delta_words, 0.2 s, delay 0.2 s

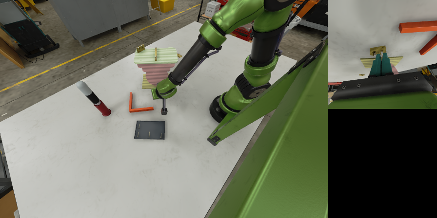R -22 476 377, -15 83 53, -96 0 -27, 6. Camera 1291, 0 86 51, 100 0 0

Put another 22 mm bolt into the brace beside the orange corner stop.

R down 10 away 2 tipaway 0 close 1
